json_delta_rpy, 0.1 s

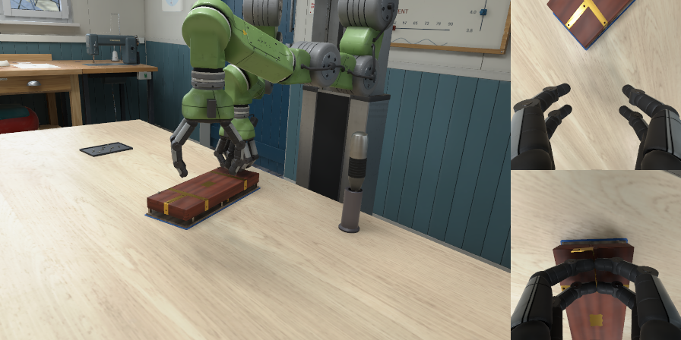R 333 12 52, 0 -1 -100, -32 95 -1, 0, tips 18 -8 130, 18 5 130, -18 7 130, -18 -5 130. L 581 241 170, 0 -1 -100, -91 42 0, 76, tips 19 46 147, 18 -46 146, -18 -46 146, -18 46 147. Base. Camera 1007 876 423, -62 -72 -32, -77 64 5

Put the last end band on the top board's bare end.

{}
